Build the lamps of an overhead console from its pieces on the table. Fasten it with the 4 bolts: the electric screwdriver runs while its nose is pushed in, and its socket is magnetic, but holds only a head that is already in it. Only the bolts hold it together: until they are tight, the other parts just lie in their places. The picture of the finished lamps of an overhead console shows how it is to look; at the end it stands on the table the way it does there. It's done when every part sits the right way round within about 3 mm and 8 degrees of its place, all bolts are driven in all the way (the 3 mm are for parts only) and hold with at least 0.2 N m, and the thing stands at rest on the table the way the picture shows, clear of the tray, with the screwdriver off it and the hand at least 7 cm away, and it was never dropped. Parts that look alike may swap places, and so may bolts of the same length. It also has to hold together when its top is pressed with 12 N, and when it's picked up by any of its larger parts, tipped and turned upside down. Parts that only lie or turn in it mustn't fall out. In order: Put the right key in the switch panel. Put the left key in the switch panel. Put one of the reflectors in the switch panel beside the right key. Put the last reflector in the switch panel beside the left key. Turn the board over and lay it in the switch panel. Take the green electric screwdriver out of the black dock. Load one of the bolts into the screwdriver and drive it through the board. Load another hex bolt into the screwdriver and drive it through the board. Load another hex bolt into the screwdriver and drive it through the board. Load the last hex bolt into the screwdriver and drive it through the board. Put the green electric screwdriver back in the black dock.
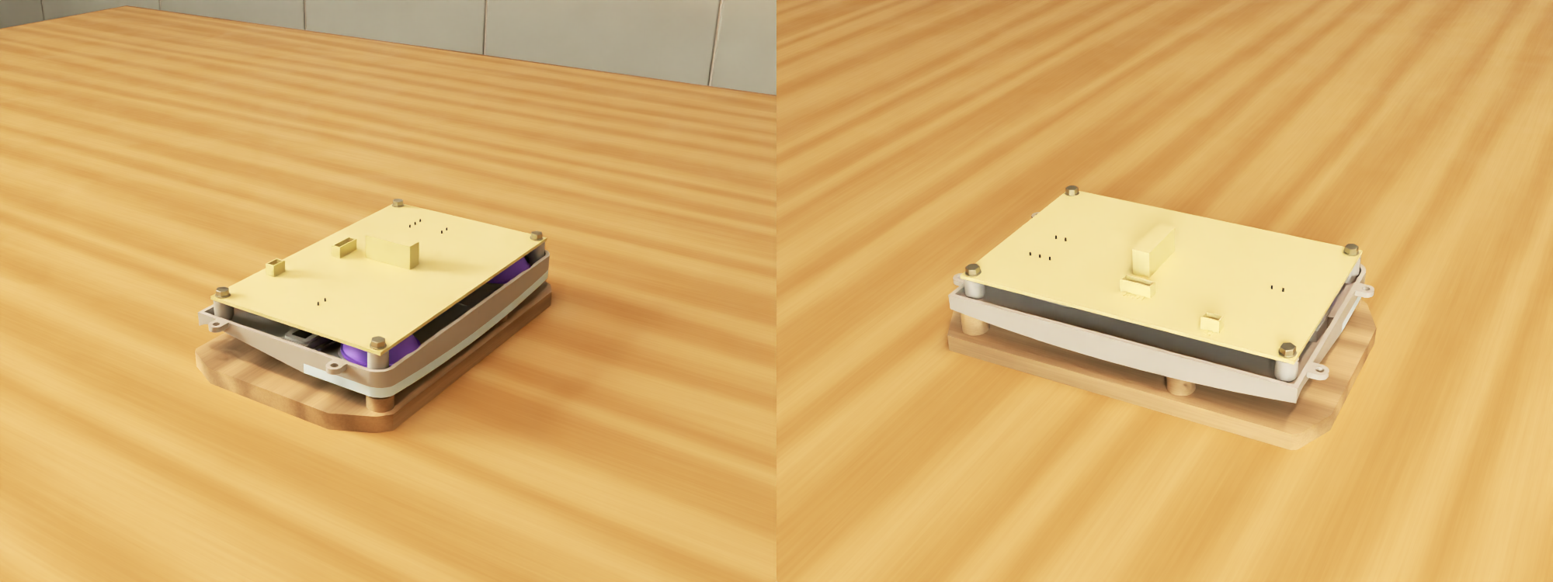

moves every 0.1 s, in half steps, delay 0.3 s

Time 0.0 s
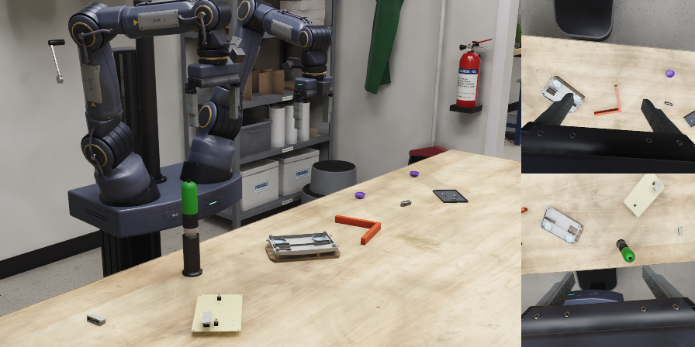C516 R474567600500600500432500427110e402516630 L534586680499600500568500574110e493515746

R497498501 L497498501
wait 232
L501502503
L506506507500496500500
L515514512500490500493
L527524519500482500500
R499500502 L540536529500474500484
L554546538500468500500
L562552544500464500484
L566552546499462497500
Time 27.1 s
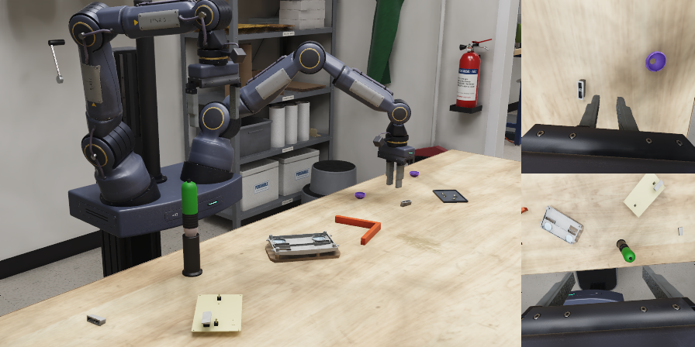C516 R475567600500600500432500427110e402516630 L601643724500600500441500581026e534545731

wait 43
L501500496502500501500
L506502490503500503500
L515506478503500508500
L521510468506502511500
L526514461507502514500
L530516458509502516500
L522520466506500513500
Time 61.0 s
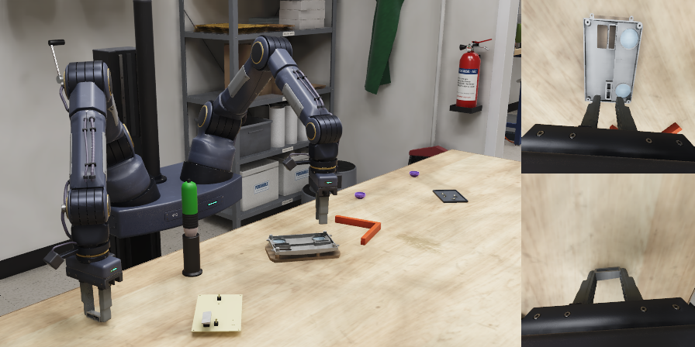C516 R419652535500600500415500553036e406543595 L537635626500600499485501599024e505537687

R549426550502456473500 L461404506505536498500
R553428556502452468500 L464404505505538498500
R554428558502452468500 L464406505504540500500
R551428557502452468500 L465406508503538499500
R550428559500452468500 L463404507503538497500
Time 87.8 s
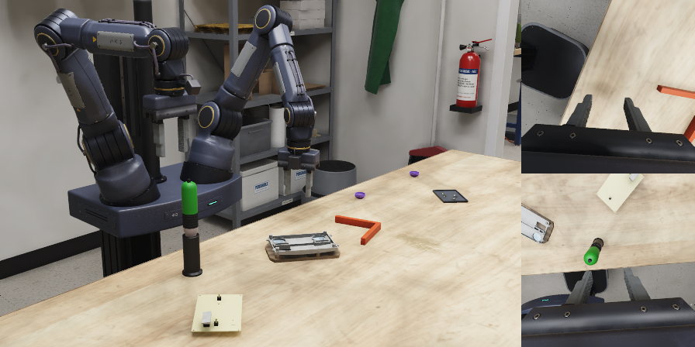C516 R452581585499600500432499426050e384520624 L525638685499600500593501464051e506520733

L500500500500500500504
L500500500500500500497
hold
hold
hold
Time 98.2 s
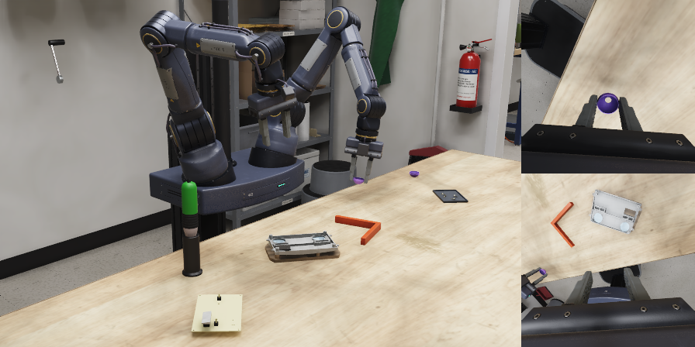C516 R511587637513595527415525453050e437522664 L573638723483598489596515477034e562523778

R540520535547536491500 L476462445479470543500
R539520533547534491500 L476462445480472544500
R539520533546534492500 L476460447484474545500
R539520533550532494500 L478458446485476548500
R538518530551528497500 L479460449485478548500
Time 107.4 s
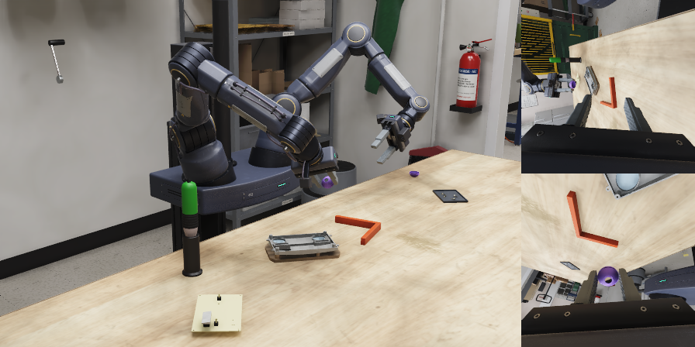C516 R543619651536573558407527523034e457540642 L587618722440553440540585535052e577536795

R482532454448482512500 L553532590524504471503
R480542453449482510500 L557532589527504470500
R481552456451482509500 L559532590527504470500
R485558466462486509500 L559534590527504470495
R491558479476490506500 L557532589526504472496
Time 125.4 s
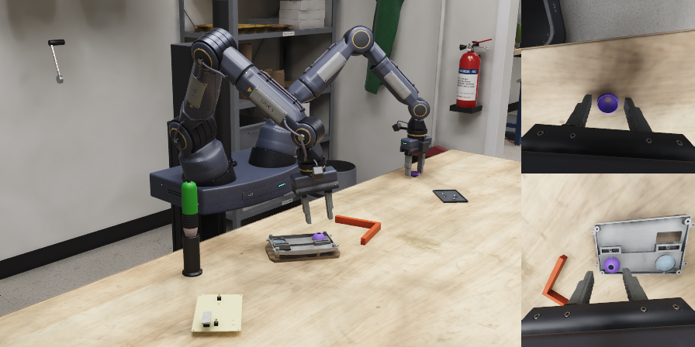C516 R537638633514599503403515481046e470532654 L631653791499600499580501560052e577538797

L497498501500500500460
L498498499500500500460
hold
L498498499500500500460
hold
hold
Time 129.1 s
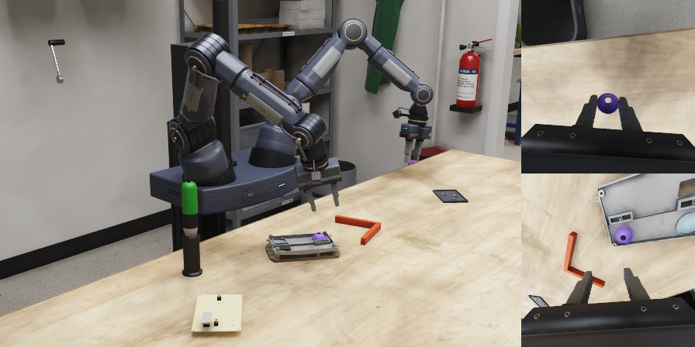C516 R542632644523591533403524502050e466535649 L625639780487599489578517560034e572533798

R522462554550518488500 L440466412472496532500
R522460554549518489500 L442464412471496529500
R524460553549520489500 L441464410470496531500
R525460551549520489500e482538469 L442466412472496532500
R526458549550520488500 L443464411472496532500
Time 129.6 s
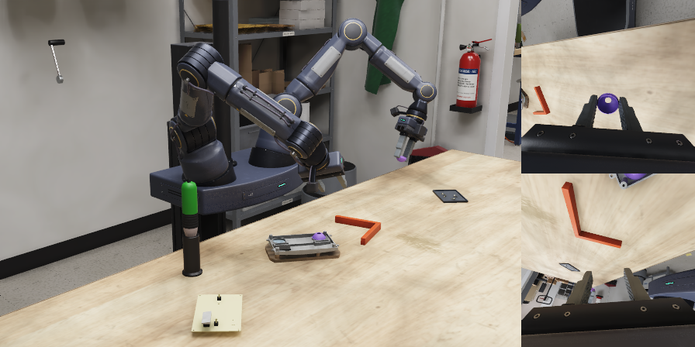C516 R549622658540566563408526530050e462541643 L611630757463586465567551554034e572533797

R524458548550520488504 L443462411471496529500
R526458549549520489500 L443460411471496529500
R529458550549518489500 L446460414473496530500
R537460558548518489500 L446458414472496532500
R541468559540516492505 L446460414472496532500
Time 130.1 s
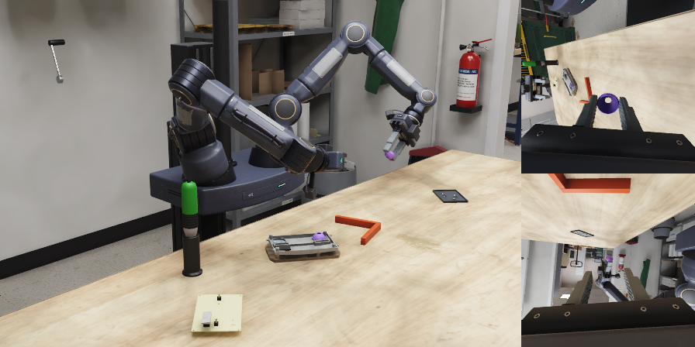C516 R556612671557531577418515555050e458549636 L596621734444562445548578540034e575535796

R540478557526510493500 L446460414472496532500
R532488543512506496497 L449460417473496530500
R522496530505502498500 L453460419473494530500
R512498518 L454464426474494526500
R505500509 L461468435478496523500
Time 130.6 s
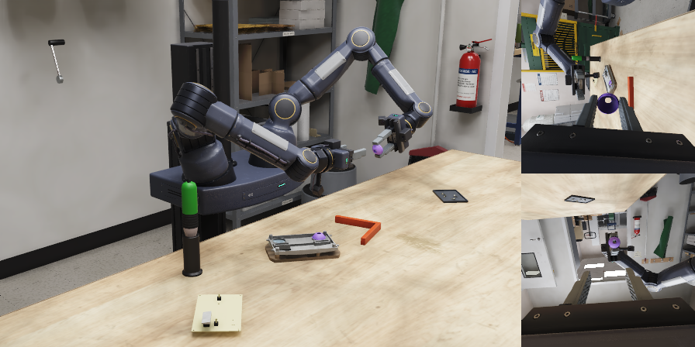C516 R566604685567501574426500567055e459562629 L583611712433530432522596520034e580540794

L471476450482498519500
L478484468489498513500
R497498501 L488490482493498506500
hold
L498498499
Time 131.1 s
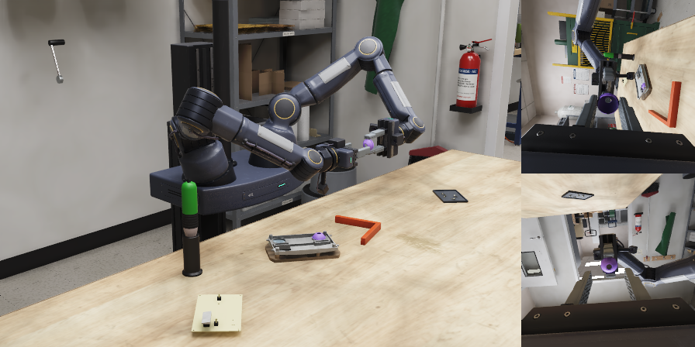C516 R568604688568500574426500568052e462565629 L574603695432502427501600502034e587548789

hold
hold
hold
L497498501
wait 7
R497498501500500500503
R502498505
R507498509501500498494
R515498517
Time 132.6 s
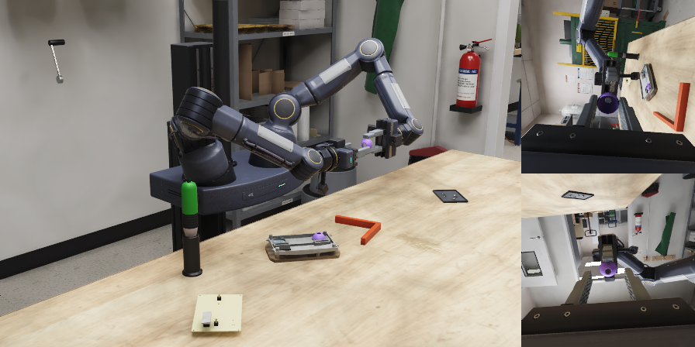C516 R568604688568500574426500568052e462565629 L573602694432499426499600500034e587549789

R521496523503500497489
R522496526
R518498520503500497500
R512496513
R507496509
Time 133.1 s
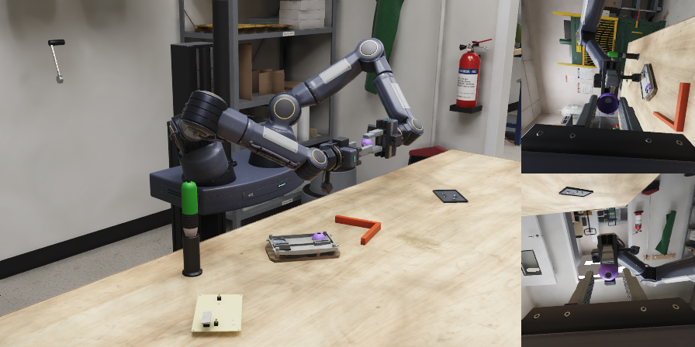C516 R572603692567498574426500567044e465567629 L573602694432499426499600500034e587549789

hold
R499500502
R497500501500498500487
hold
hold
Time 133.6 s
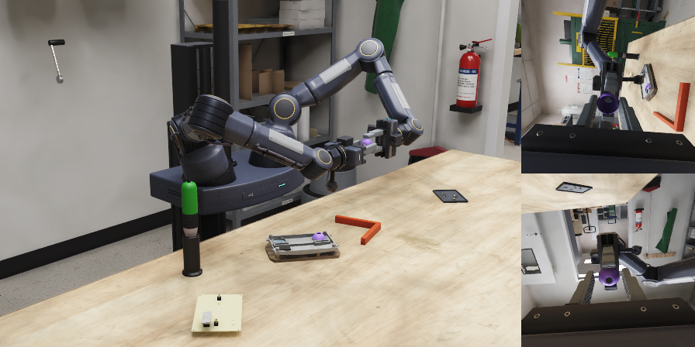C516 R575603694567496574426500567044e469569629 L573602694432499426499600500034e587549789

hold
hold
hold
hold
hold
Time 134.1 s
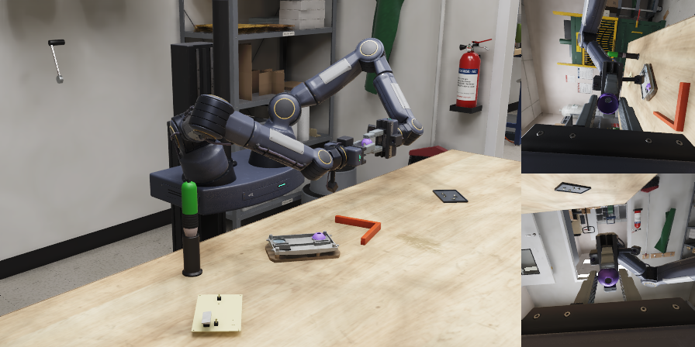C516 R574603695567496575425500567034e469569629 L573602694432499426499600500034e587549789

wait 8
R500498500500502500490 L497498501500500500514
hold
hold
hold
hold
R493498497 L502500505
R485500490 L510500513
R472504474496496500500 L522500526503500499500
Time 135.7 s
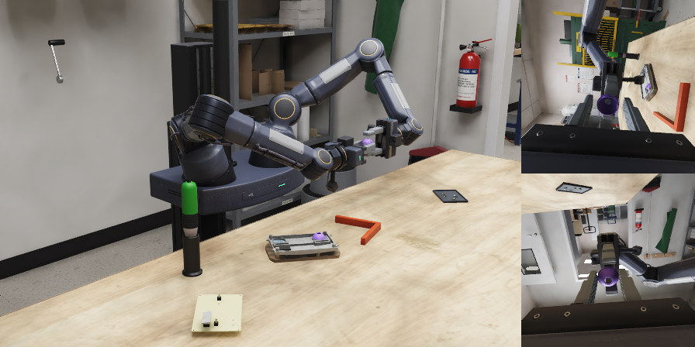C516 R575603694567496574426500567034e469569629 L573602694432499426499600500048e587549789

R460506460490494503500 L534500539506500496500
R448514451477488508500 L537506549517500483500
R441524449464480514500 L534512550529500471500
R437528447455476515500 L527514545536500465500
R439530443453474516500 L523514539540500464500
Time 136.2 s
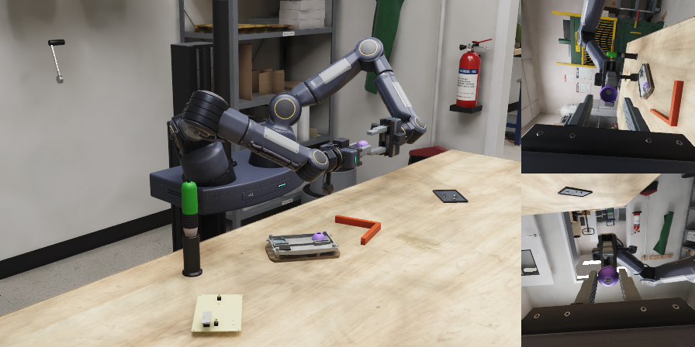C516 R570604689566499575425501566034e465566629 L577603699432502426500600502048e587548791

R439530443452474518500 L518514535541502462500
R439530441451474519500 L517514533541502462500
R436530440451474519500 L515516534541500461500
R436530438450474519500 L515514534541500461500
R436530438452474518500 L516512534541500462500
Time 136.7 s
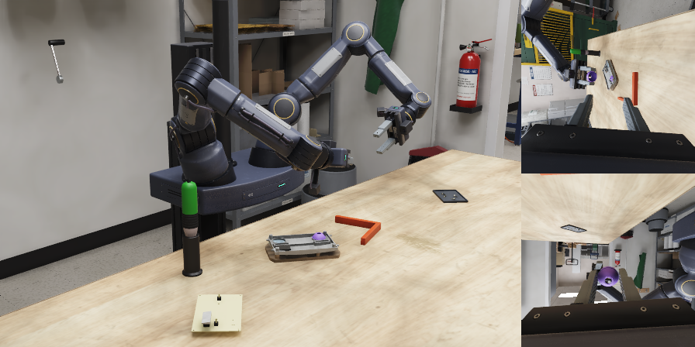C516 R555611675549535580413512548034e461548637 L585606710438542433528591531048e575534792

R437528436450474517500e501472524 L520510536541500462500
R438526434452474518500 L518510535541500462500
R437524430450474517500 L518508535541500462500
R439524433452474518500 L520508536541500462500
R438522434452474518500 L520506536541500462500
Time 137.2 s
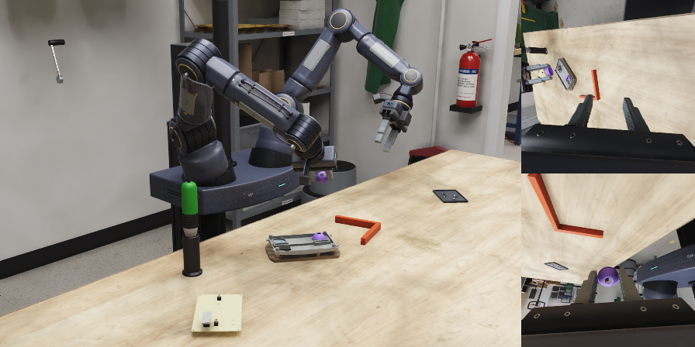C516 R539619660524572565403512522034e461538645 L589610718459580456554560559048e563524790

R437522432450474519500 L516504534537500465500
R439522433450474517500 L514502529530500473500
R440534435452476518500 L511500522521500480500
R445548437457478517500 L506500513514500486500
R460558454467482513500
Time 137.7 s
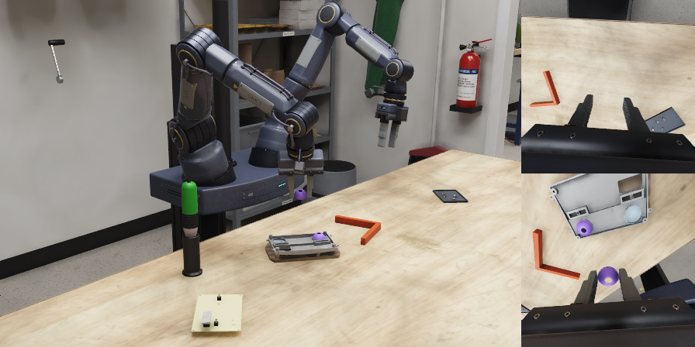C516 R523625642500595532400501497034e461531652 L594613727489599489566516573048e555519787

R476560473480488507500
R489548489490494503500e515518484 L499500502
R494532498
R497516501 L499498502
hold
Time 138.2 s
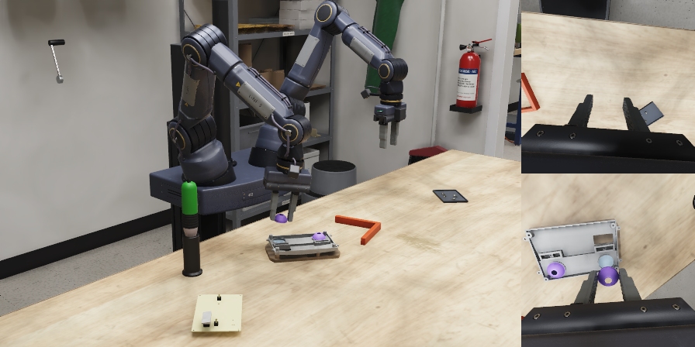C516 R512638628485599499403486482034e464530654 L596613730499600500567500574048e554519786

hold
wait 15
R498500499
R497508501502500501500
R497516501504502501500
R499522502504502501500
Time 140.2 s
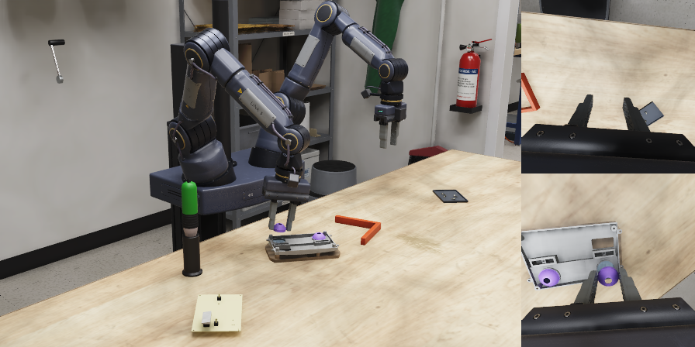C516 R511642628485599498403485482034e465532652 L596613730499600500567501574048e554519786

R500522500
R497516501502500501500
R497510501
hold
hold
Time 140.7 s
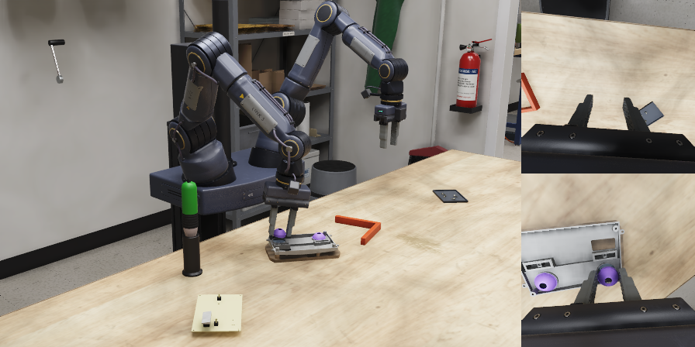C516 R511646628484599500403484482034e467535650 L596613730499600500567501574048e554519786

R499500502
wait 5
R498500499
R498502499
R499504502
R499506502
R499506502
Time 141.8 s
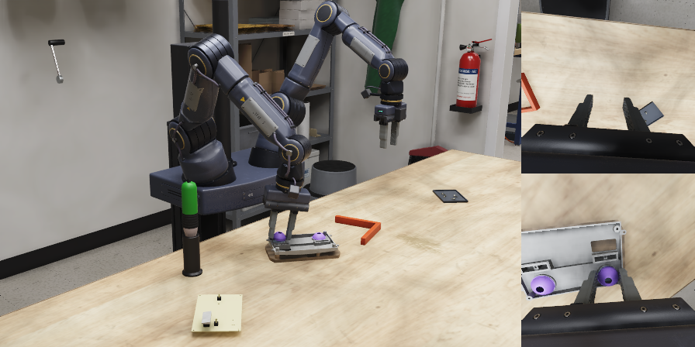C516 R511648628484599501403484482034e468535649 L596613730499600500567501574048e554519786

R497504501
R497498501
hold
R500498500
hold
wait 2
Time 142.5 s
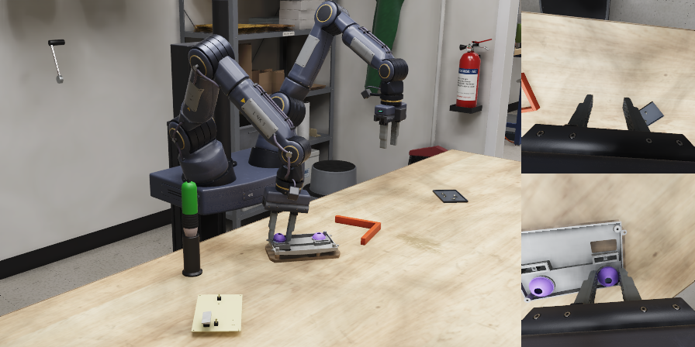C516 R511649628484599501403484482034e469536649 L596613730499600500567501574048e554519786

hold
hold
hold
R497500501
hold
R496502500
hold
hold
R497502501
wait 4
Re515496510
hold
hold
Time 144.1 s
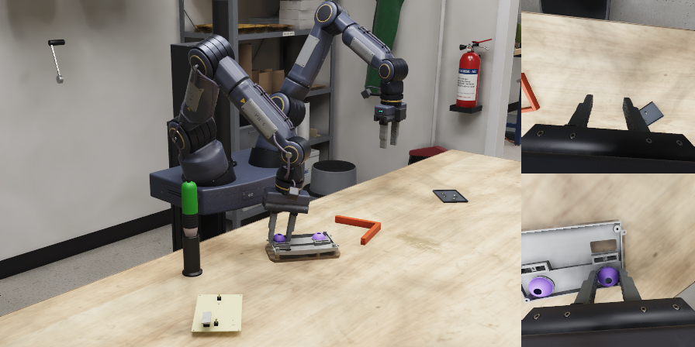C516 R511649628484599500403484482034e469536649 L596613730499600500567501574048e554519786

hold
hold
R499502502
R499500502
hold
R501502503
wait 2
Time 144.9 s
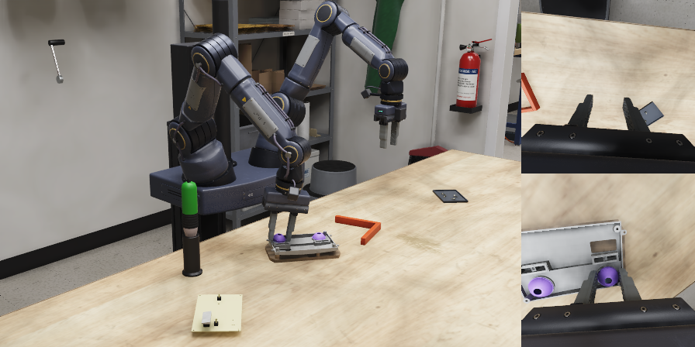C516 R511649628484599500403484482034e470535651 L596613730499600500567501574048e554519786

R499500502
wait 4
Re516494513
hold
R499500502500500500514
R498498499500500500507
hold
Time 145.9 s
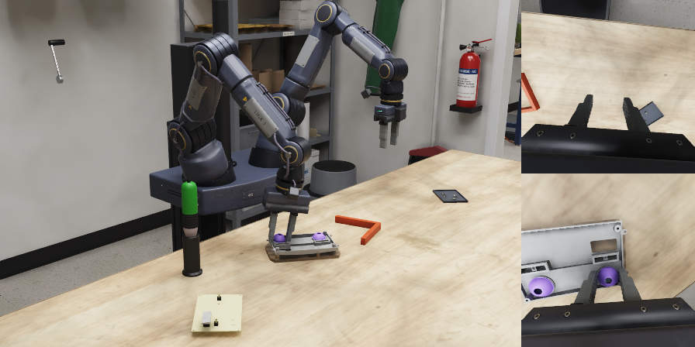C516 R511649628484599501403484482034e471535652 L596613730499600500567501574048e554519786

hold
hold
hold
hold
hold
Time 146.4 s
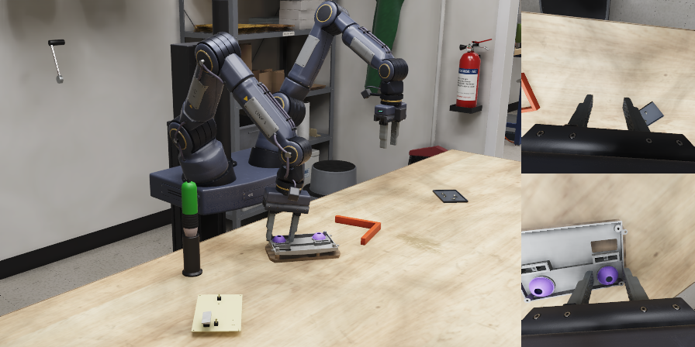C516 R511649628484599501403484482041e472534652 L596613730499600500567501574048e554519786

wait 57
R497496501
R497488501
R499476502498500499504
R502460501
R508450490499502497520
R528454468500506494500
R547468448499508491538
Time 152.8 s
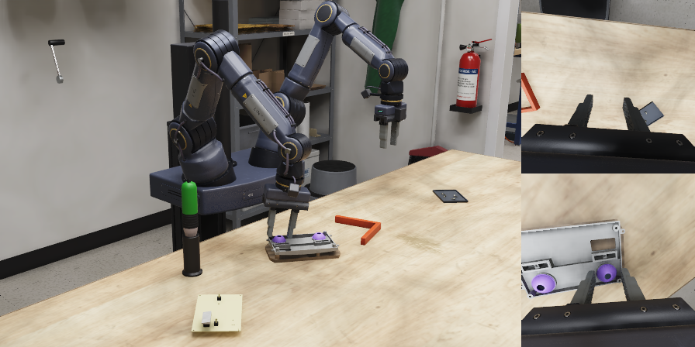C516 R511646628484599500403484482041e471533653 L596613730499600500567501574048e554519786

R559486433500510489500
R561496427498512488540
R559502429498512488540
R559500433498510488540
R548500444498510488540
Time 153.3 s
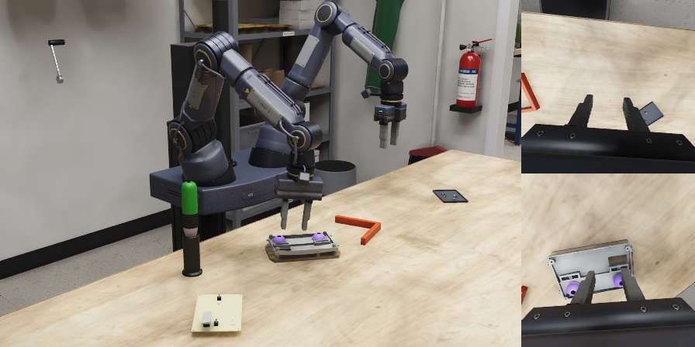C516 R521638617490600501401491488045e472534652 L596613730499600500567501574048e554519786

R538498453499508491529
R524498471498504493500
R514498482
R505500493499502497500
R501500498
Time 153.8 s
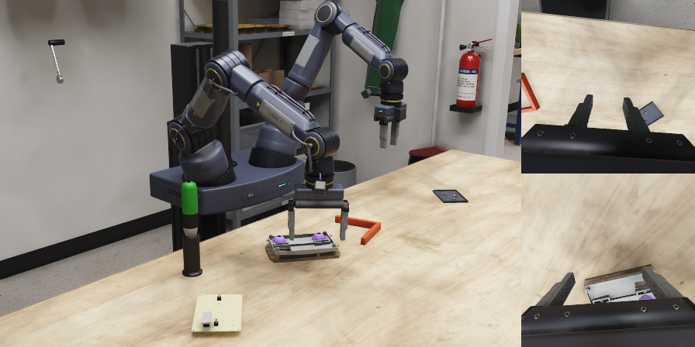C516 R534638601499600501400499497110e479544646 L596613730499600500567501574048e554519786

hold
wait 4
B500497500
B500490500
B500479500
B500467500
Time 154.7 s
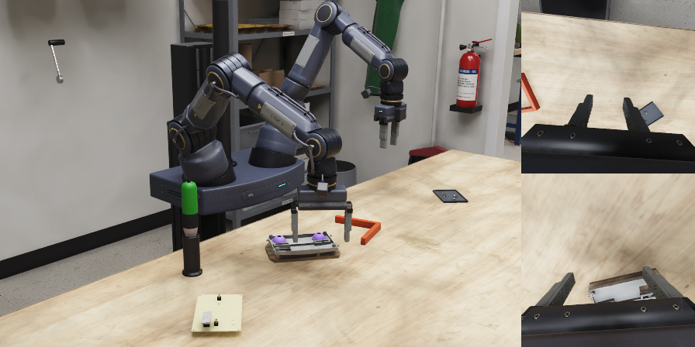C516 R536638600500600500400500498110e480546645 L596613730499600500567501574048e554519786

B500456500
B500447500
B500440500
B500434500
B500431500
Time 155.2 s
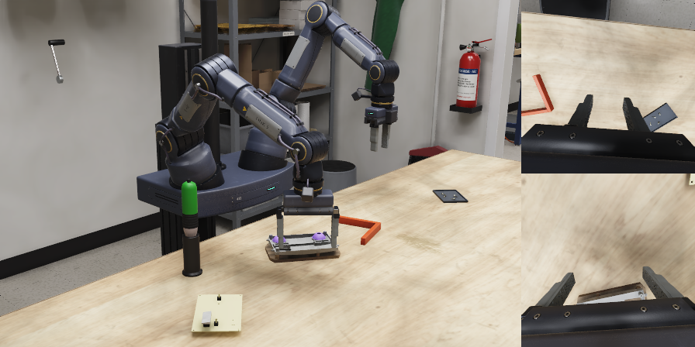C516 R525638589500600500400500498110e471546636 L586613719499600500567501574048e545519777

B500430500
B500429500
B500432500
B500437500
B500445500
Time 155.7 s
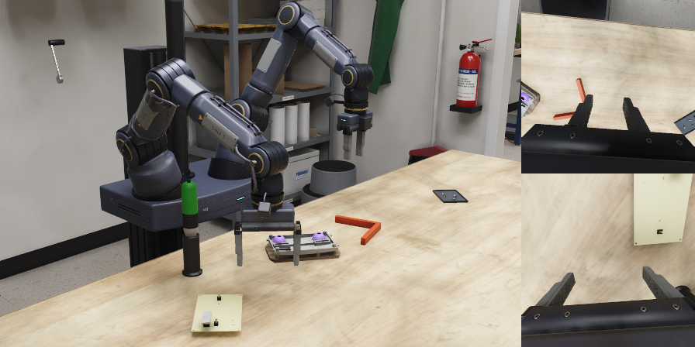C516 R502638564500600500400500498110e449546611 L563613694499600500567501574048e523519753

B500454500
B500464500
B500474500
B500486500
hold
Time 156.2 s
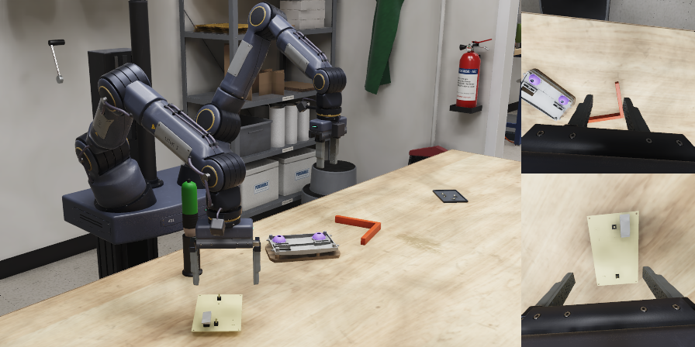C516 R482639543501600500400501498110e428546589 L543613673499600500567500574048e502519731

hold
hold
hold
hold
hold
